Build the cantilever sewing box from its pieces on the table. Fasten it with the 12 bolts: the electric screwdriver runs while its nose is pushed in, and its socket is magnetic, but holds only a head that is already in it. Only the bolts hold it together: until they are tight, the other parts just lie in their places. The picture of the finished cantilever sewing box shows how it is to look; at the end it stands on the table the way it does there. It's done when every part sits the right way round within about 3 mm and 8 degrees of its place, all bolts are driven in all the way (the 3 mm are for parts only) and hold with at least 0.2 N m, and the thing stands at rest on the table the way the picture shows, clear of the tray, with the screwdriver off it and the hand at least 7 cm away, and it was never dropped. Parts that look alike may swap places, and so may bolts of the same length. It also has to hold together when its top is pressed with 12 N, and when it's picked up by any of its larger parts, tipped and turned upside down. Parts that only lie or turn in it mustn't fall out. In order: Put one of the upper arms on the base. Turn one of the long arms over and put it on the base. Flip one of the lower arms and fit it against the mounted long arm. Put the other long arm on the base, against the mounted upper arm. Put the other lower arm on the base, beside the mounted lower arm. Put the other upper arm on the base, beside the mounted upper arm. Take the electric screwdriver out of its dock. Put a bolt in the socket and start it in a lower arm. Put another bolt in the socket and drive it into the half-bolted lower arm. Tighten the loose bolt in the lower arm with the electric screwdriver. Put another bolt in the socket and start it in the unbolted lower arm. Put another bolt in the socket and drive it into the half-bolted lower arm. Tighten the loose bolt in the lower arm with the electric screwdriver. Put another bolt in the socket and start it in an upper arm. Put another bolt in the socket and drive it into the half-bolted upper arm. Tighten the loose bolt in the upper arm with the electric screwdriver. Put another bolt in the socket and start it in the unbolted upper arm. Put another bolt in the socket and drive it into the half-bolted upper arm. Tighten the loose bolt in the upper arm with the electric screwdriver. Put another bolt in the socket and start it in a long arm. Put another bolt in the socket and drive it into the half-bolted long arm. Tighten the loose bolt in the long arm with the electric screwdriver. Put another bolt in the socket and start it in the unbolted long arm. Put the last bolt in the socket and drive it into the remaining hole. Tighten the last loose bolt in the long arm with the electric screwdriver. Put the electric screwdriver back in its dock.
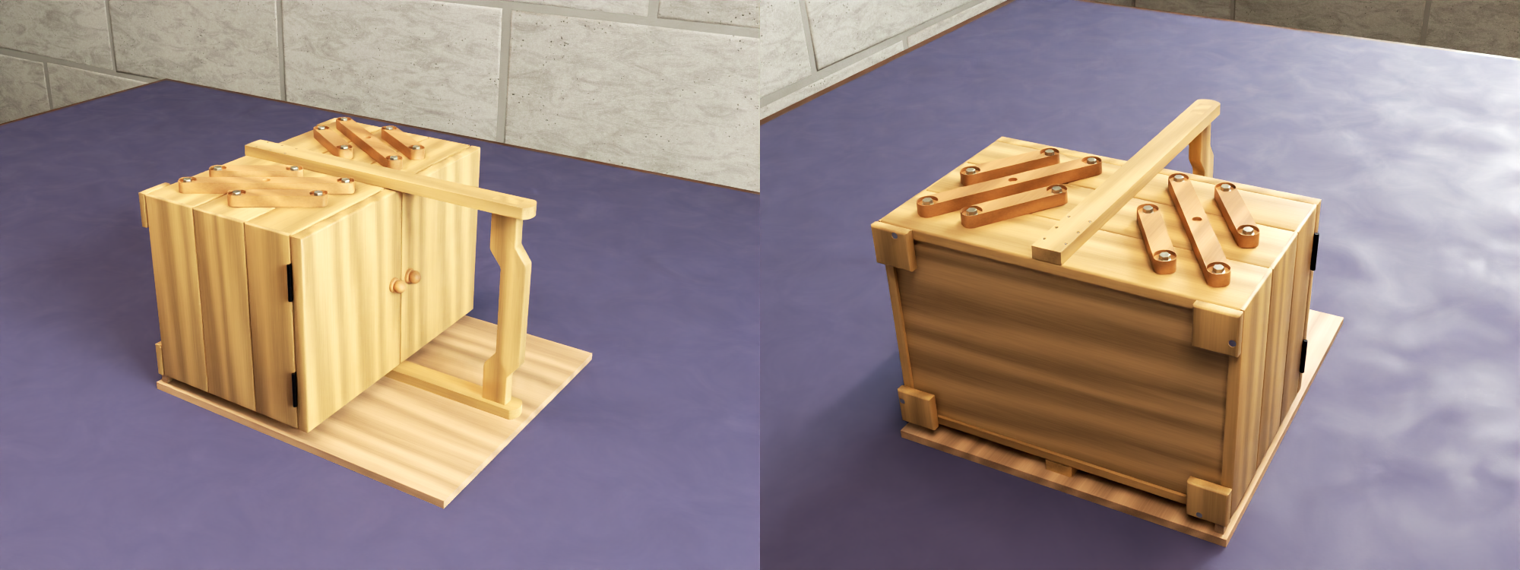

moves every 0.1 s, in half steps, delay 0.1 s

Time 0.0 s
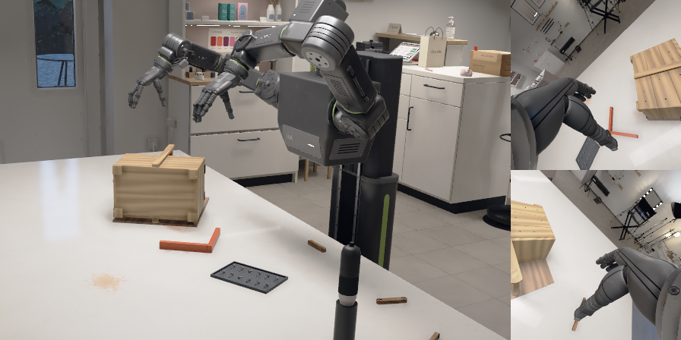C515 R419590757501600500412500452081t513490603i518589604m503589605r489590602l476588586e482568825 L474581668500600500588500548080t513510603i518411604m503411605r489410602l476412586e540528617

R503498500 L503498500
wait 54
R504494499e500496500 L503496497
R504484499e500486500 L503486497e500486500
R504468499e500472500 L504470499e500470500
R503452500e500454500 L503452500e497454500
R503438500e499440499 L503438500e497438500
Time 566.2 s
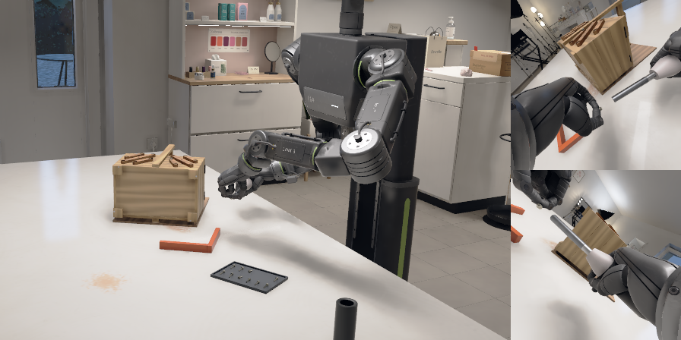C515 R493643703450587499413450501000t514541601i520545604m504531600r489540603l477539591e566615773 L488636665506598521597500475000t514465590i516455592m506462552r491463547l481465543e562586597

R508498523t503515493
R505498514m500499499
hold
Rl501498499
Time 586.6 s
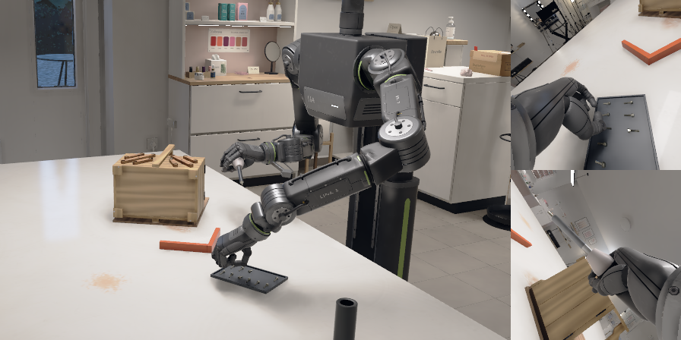C515 R481621693420559488456429446000t514541601i519546604m504530599r489540603l477539590e543617785 L491653591500597523600500501003t515472590i515449591m506463562r491466555l482467550e580577588

R475448491519466529500
R473448489519466529500
R475446488519466529500
R475446488519466529500 L501498501
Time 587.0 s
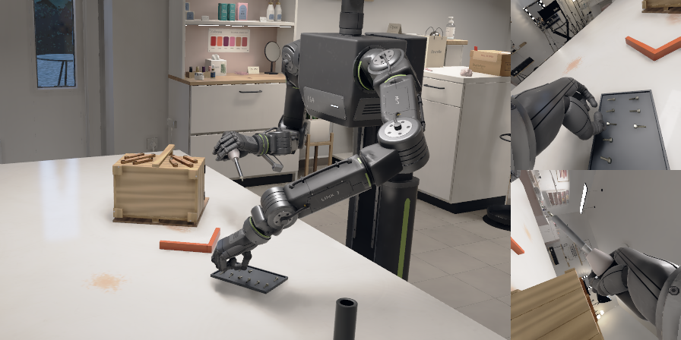C515 R476612690414547478479430431000t514541601i519546604m504530599r489540603l477539590e530614790 L491653590500597522600500501003t515472590i515449591m506463562r491466555l482467550e579577589

R473448489519464529500
R472448491519464529500
R472448491519466529500 L501498501
R472448491519466529500l501499499
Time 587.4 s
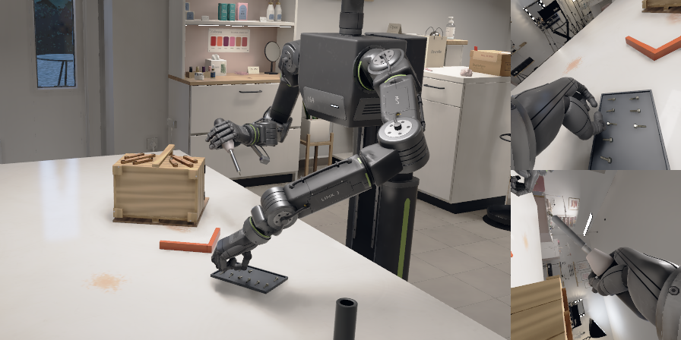C515 R471603687413536466505437422000t514541601i519546604m504530599r489540603l477539590e516608796 L491653590500598522600500501003t515472590i515449591m506463562r491466555l482467550e580577589

R473446489519466529500
R473446489520466527500
R472446488520466527500
R471446489520466527500
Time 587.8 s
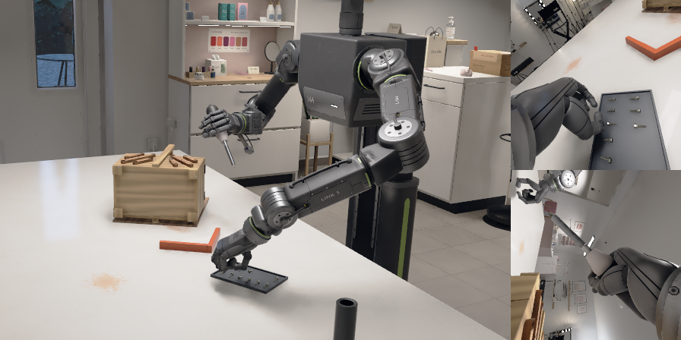C515 R467595685416526453530449419000t514541601i519546604m504530599r489540603l478538590e500598799 L491653590500598522600500501003t515472590i515449591m506463562r491466555l482467550e580577588

R472446491519466529500
R472448491519464529500
R472448491519464529500
R471446489520466527500
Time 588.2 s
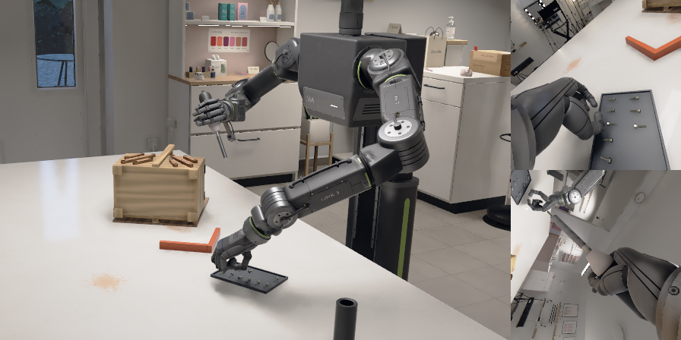C515 R462586682423518439553465423000t514541601i519546604m504530599r489540603l478538590e488584801 L491653590500598522600500501003t515472590i515449591m506463562r491466555l482467550e580577588

R469446491520466527500
R468450489520466527500
R465458489520466527500
R464472488520466527500
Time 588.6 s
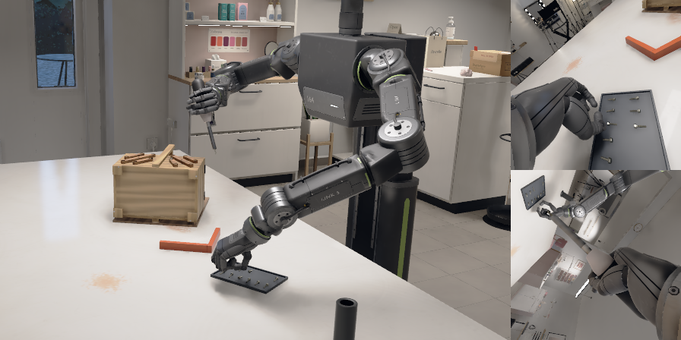C515 R457578679433514427571484432000t514541601i519546604m504530599r489540603l478538590e479569801 L491653590500598522600500501003t515472590i515449591m506463562r491466555l482467550e580577588

R459488486520466527500
R455504485520466527500l499500500
R452518482522466529500
R454526480520468527500m501500500
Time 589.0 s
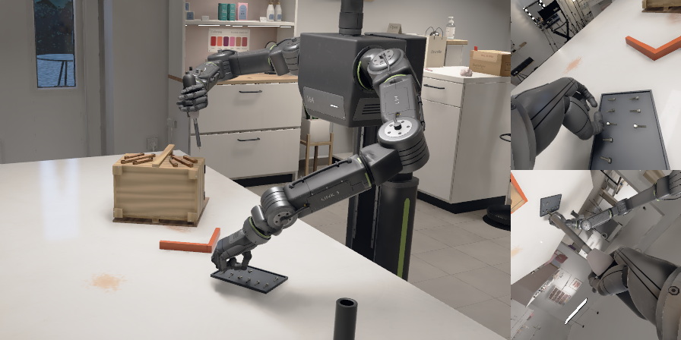C515 R450578676446513417584503446000t514541601i519546604m504530599r489540603l477539590e473561796 L491653590500598522600500501003t515472590i515449591m506463562r491466555l482467550e580577588

R458530479519470526500l500499500
R467530482516476520500t504515493m500498499
R475524488512482516500m500495496r500499500
R485520493508490509500
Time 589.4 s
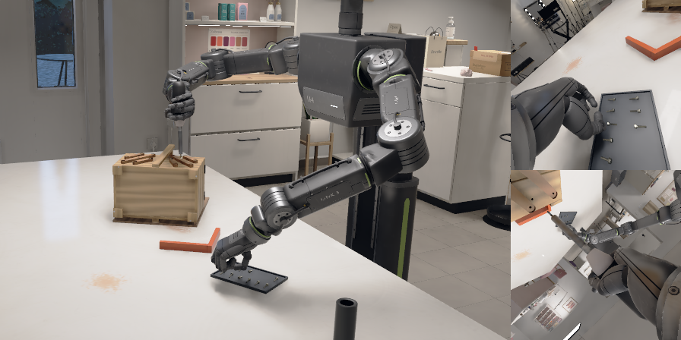C515 R444583673458514410590519461000t514541601i519546604m505529598r489540603l477539590e469561789 L491653590500598522600500501003t515472590i515449591m506463562r491466555l482467550e580577588

R492512497505494506500t505516492m500499499
Rm500500501
hold
Rm500499499
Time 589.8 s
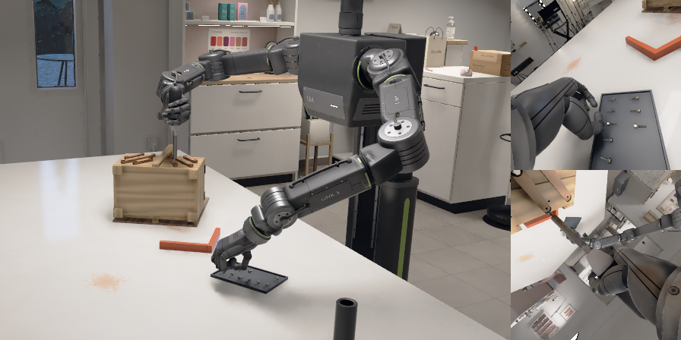C515 R443585672460515410591522464000t514541601i519546604m504530599r489539603l477539590e468562788 L491653590500598522600500501003t515472590i515449591m506463562r491466555l482467550e580577588

Rm500498498
hold
Rm500499500l501498500
hold
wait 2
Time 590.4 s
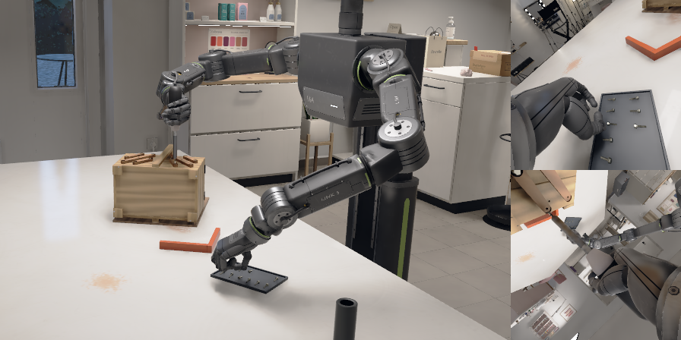C515 R443585672460515410590522463000t514541601i519546604m504530599r489539603l477539591e468562788 L491653590500598522600500501003t515472590i515449591m506463562r491466555l482467550e580577588

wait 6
Rt504516493
hold
Rt504516492l502499499
hold
hold
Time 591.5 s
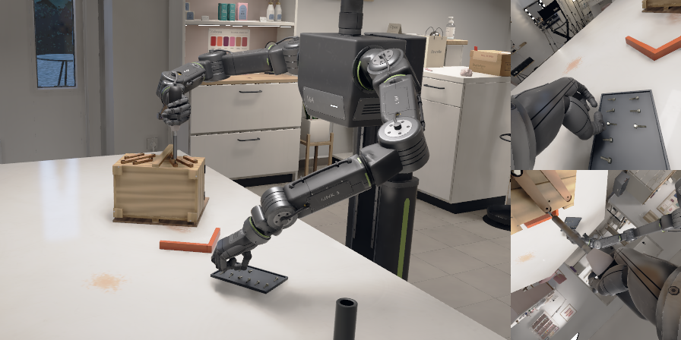C515 R443585672460515410590522463000t514541601i519546604m504530599r489539603l478538590e468562788 L491653590500598522600500501003t515472590i515449591m506463562r491466555l482467550e580577588

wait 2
R504500502
Rl500499500
R507502502
Rm500499499
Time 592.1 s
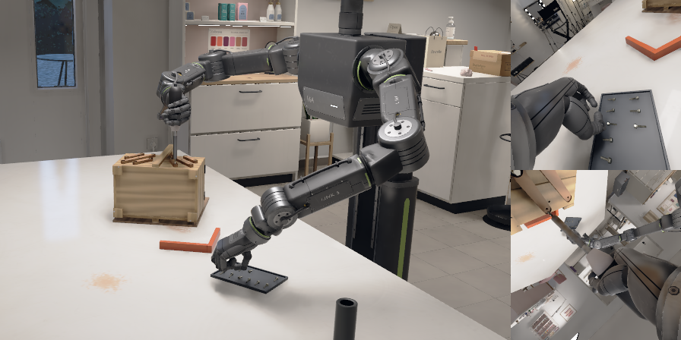C515 R443585672460515410590522463000t514541601i519546604m504530599r489539603l477538590e468562788 L491653590500598522600500501003t515472590i515449591m506463562r491466555l482467550e580577588

hold
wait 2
Rl502498499
hold
hold
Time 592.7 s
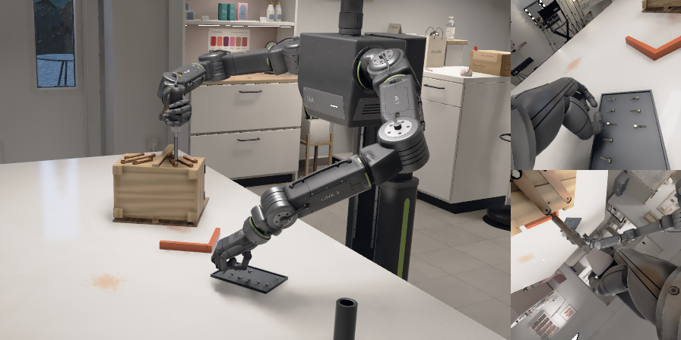C515 R444585672460515410590522463000t514541601i519546604m504530599r489539603l477538590e468562788 L491653590500598522600500501003t515472590i515449591m506463562r491466555l482467550e580577588

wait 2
R501498501
R501500501
hold
R501500501
R501500501l501499500
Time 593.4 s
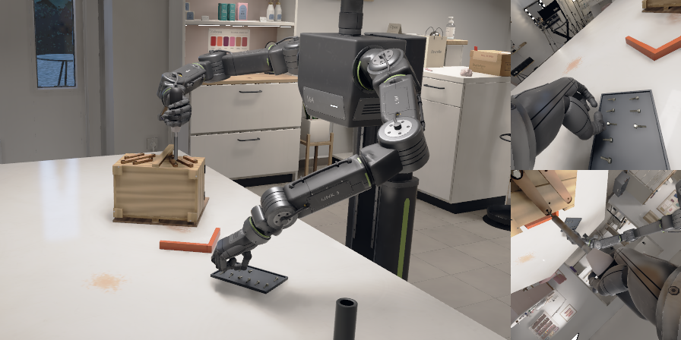C515 R444586672460515410590522463000t514541601i519546604m504530599r489539603l478538590e468562788 L491653590500598522600500501003t515472590i515449591m506463562r491466555l482467550e580577588

R503502503
hold
hold
R501498501
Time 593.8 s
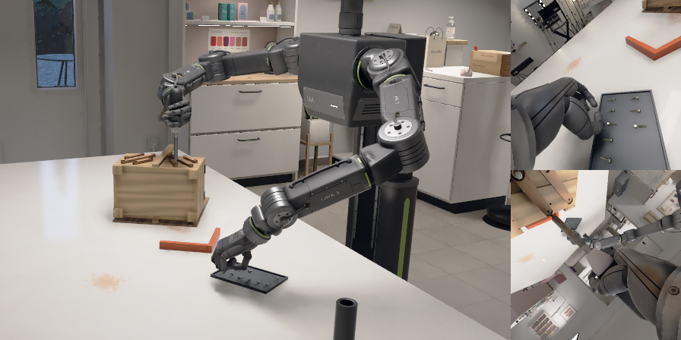C515 R444586672460515410590522463000t514541601i519546604m504530599r489539603l477538591e468562788 L491653590500598522600500501003t515472590i515449591m506463562r491466555l482467550e580577588

hold
hold
hold
hold
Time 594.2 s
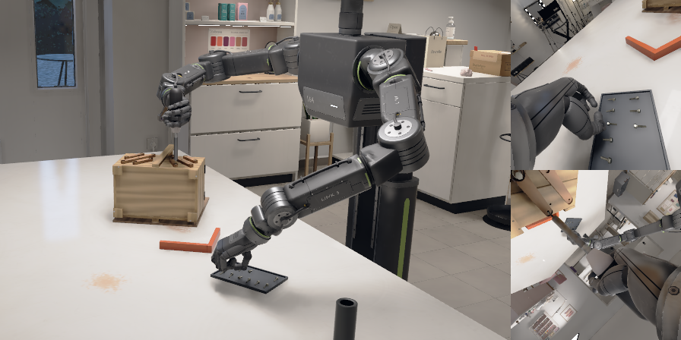C515 R444586672460515410590522463000t514541601i519546604m504530599r489539603l477538591e468562788 L491653590500598522600500501003t515472590i515449591m506463562r491466555l482467550e580577588

hold
hold
hold
R503498503
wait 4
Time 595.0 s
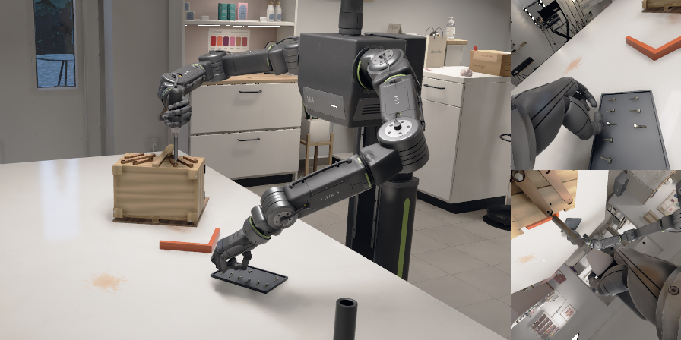C515 R444586672460515410590522463000t514541601i519546604m504530599r489539603l477538590e468562788 L491653590500598522600500501003t515472590i515449591m506463562r491466555l482467550e580577588

Rl502498499
hold
hold
R503496500
R503494500l502499499
R503492500
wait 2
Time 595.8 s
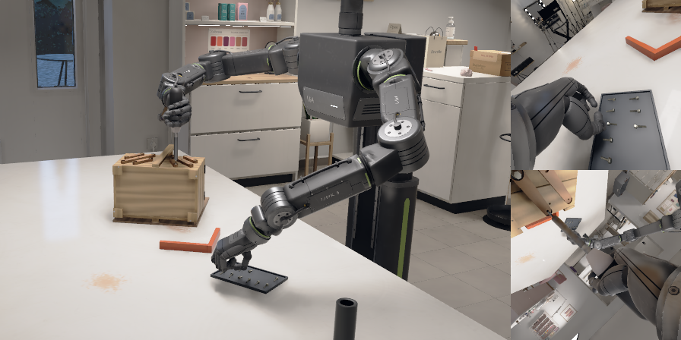C515 R444586672460515410590522463000t514541601i519546604m504530599r489539603l478538590e468562788 L491653590500598522600500501003t515472590i515449591m506463562r491466555l482467550e580577588

hold
hold
Rl500499500
hold
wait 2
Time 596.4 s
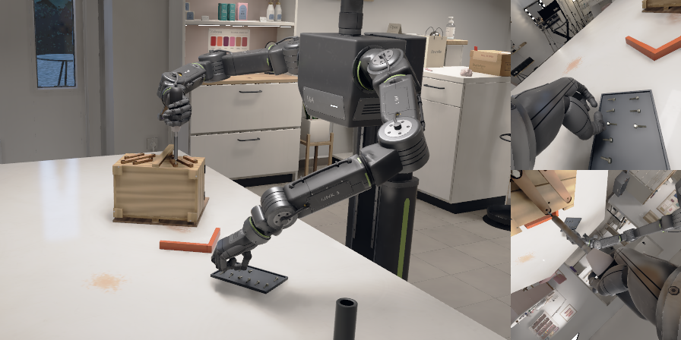C515 R444585672460515410590522463000t514541601i519546604m504530599r489539603l477538590e468562788 L491653590500598522600500501003t515472590i515449591m506463562r491466555l482467550e580577588

hold
hold
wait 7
R503498503
R503500503
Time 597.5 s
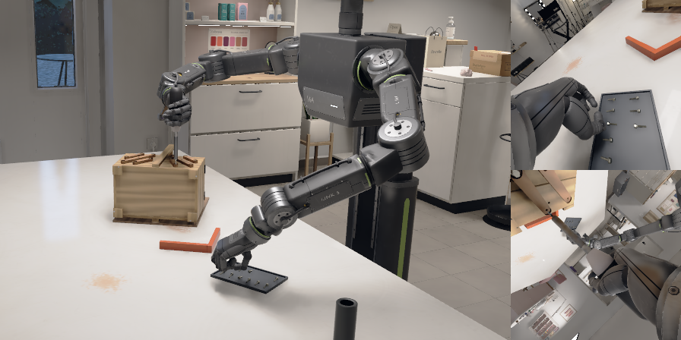C515 R444585672460515410590522463000t514541601i519546604m504530599r489539603l477538590e468562788 L491653590500598522600500501003t515472590i515449591m506463562r491466555l482467550e580577588

hold
R503500500
R503502500
hold
hold
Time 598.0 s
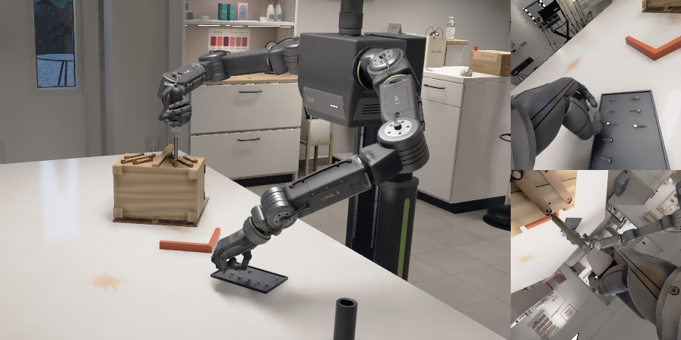C515 R444586672460515410590522463000t514541601i519546604m504530599r489539603l477538590e468562788 L491653590500598522600500501003t515472590i515449591m506463562r491466555l482467550e580577588

hold
hold
R501500501
hold
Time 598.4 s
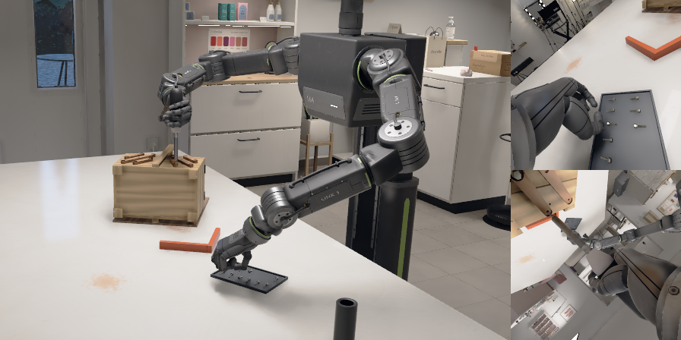C515 R444586672460515410590522463000t514541601i519546604m504530599r489539603l477538590e468562788 L491653590500598522600500501003t515472590i515449591m506463562r491466555l482467550e580577588

hold
R501498501
R501494501
R501492501
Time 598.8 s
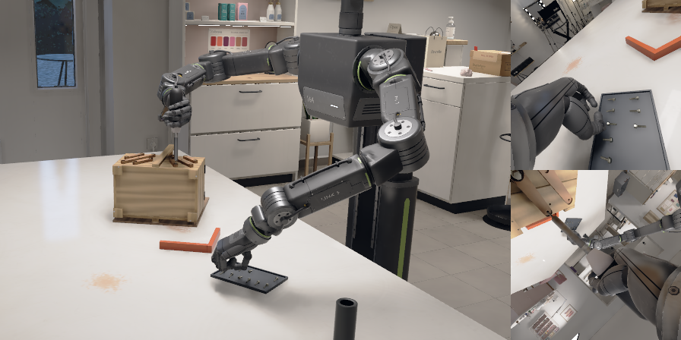C515 R444586672460515410591522463000t514541601i519546604m504530599r489539603l477538590e468562788 L491653590500598522600500501003t515472590i515449591m506463562r491466555l482467550e580577588

R503492503
hold
hold
hold
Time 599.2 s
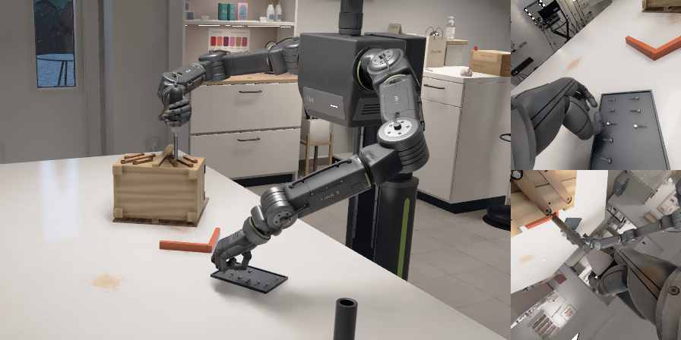C515 R444585672460515410590522463000t514541601i519546604m504530599r489539603l477538590e468562788 L491653590500598522600500501003t515472590i515449591m506463562r491466555l482467550e580577588

Rm501500500
hold
Rm500498499
Rm500496497
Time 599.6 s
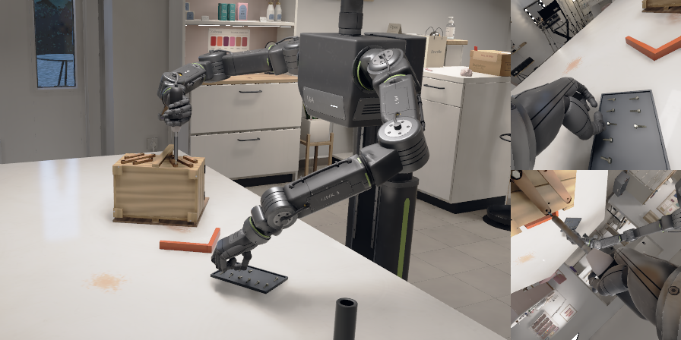C515 R444585672460515410590522463000t514541601i519546604m505530599r489539603l477538590e468562788 L491653590500598522600500501003t515472590i515449591m506463562r491466555l482467550e580577588

hold
Rm500499499
Rm500500501
hold
Rm500499500
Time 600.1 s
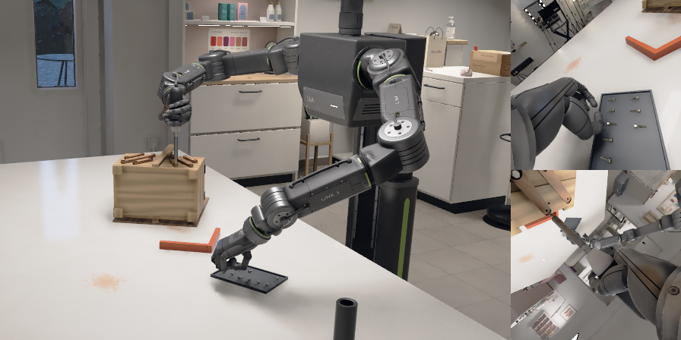C515 R444585672460515410590522463000t514541601i519546604m504529599r489539603l477538590e468562788 L491653590500598522600500501003t515472590i515449591m506463562r491466555l482467550e580577588

Rm500498498
hold
Rm500499499
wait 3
R503500500
hold
R504502502
R503502503
hold
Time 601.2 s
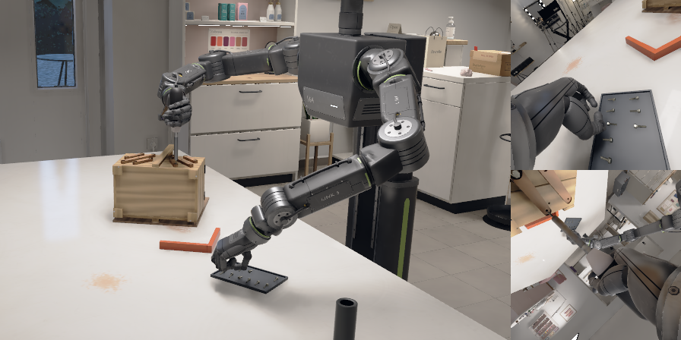C515 R444586672460515410590522463000t514541601i519546604m504530599r489539603l477538590e468562788 L491653590500598522600500501003t515472590i515449591m506463562r491466555l482467550e580577588

hold
hold
hold
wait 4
R501496501
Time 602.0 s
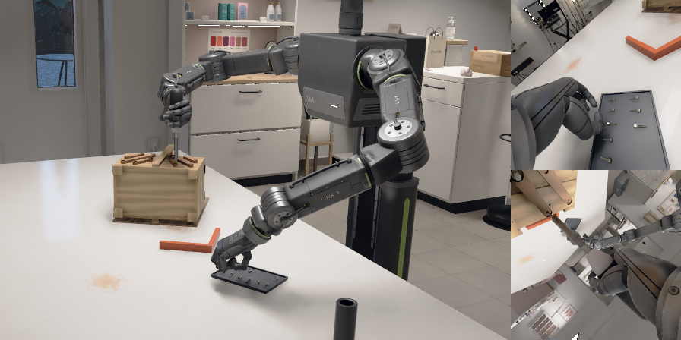C515 R444586672460515410590522463000t514541601i519546604m504530599r489539603l477538590e468562788 L491653590500598522600500501003t515472590i515449591m506463562r491466555l482467550e580577588

R501492501
hold
hold
hold
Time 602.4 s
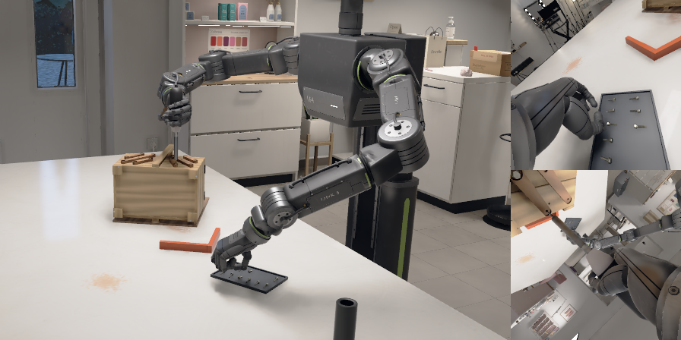C515 R444585672460515410590522463000t514541601i519546604m504530599r489539603l477538590e468562788 L491653590500598522600500501003t515472590i515449591m506463562r491466555l482467550e580577588

hold
hold
hold
hold
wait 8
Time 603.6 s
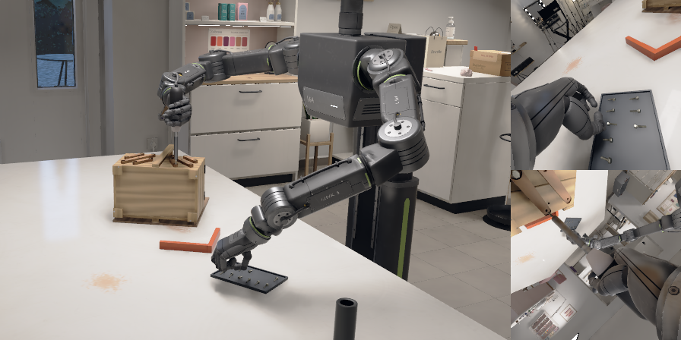C515 R444585672460515410590522463000t514541601i519546604m504530599r489539603l477538590e468562788 L491653590500598522600500501003t515472590i515449591m506463562r491466555l482467550e580577588

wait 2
R501500501
hold
R501502501
R503502500
R503502500
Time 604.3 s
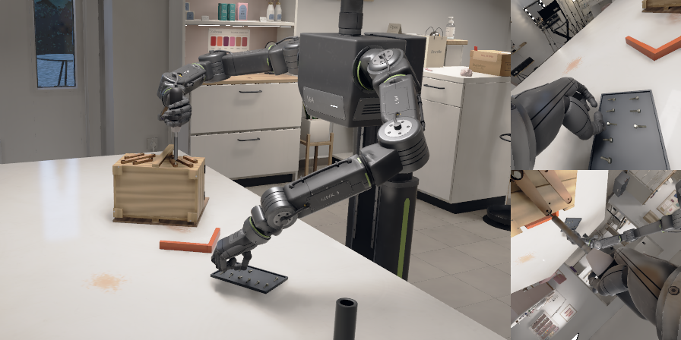C515 R444586672460515410590522463000t514541601i519546604m504530599r489539603l477538590e468562788 L491653590500598522600500501003t515472590i515449591m506463562r491466555l482467550e580577588

R503502500
R503502503
hold
hold
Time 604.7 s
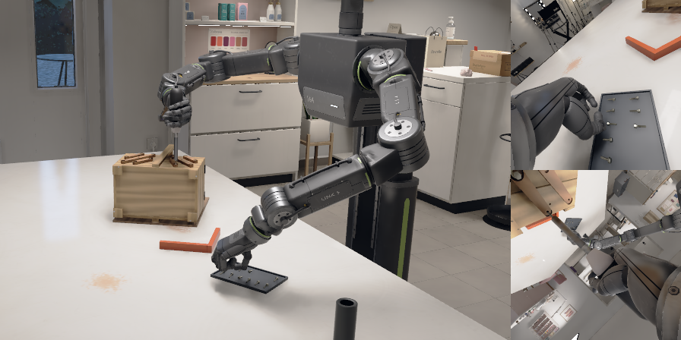C515 R444586672460515410590522463000t514541601i519546604m504530599r489539603l477538590e468562788 L491653590500598522600500501003t515472590i515449591m506463562r491466555l482467550e580577588

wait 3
R501500501
R501496501
R501492501
hold
hold
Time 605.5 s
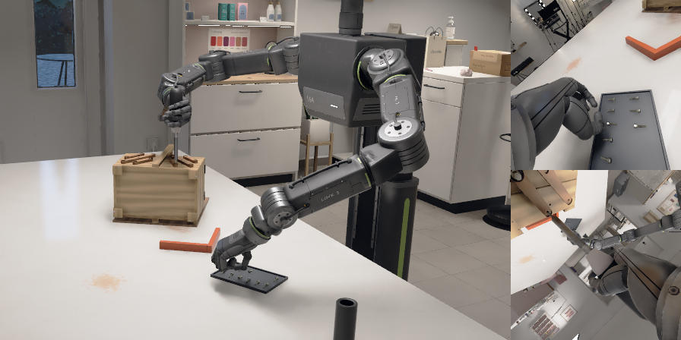C515 R444586672460515410591522463000t514541601i519546604m504530599r489539603l477538590e468562788 L491653590500597522600500501003t515472590i515449591m506463562r491466555l482467550e580577588

hold
hold
hold
hold
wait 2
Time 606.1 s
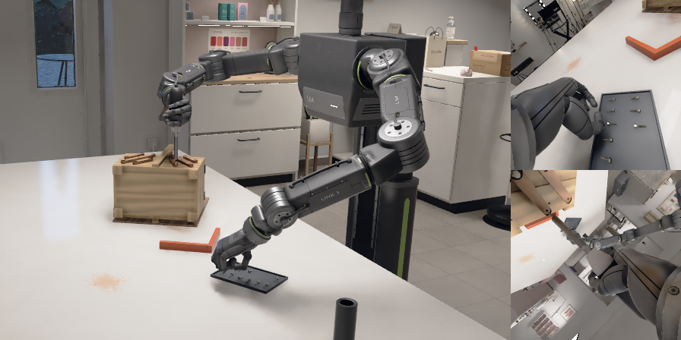C515 R444585672460515410590522463000t514541601i519546604m504530599r489539603l477538590e468562788 L491653590500598522600500501003t515472590i515449591m506463562r491466555l482467550e580577588

hold
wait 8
R504500502
hold
R504502502
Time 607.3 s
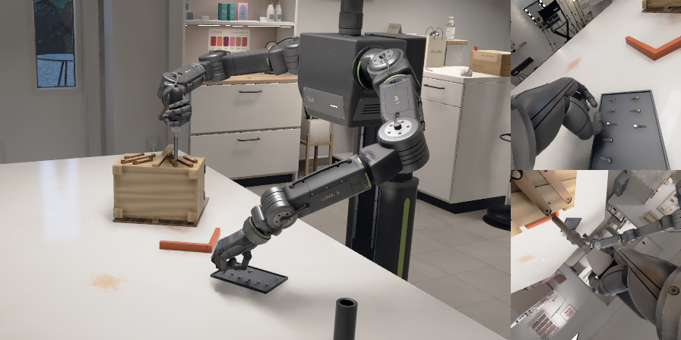C515 R444586672460515410590522463000t514541601i519546604m504530599r489539603l477538590e468562788 L491653590500598522600500501003t515472590i515449591m506463562r491466555l482467550e580577588

hold
R503502500
hold
hold
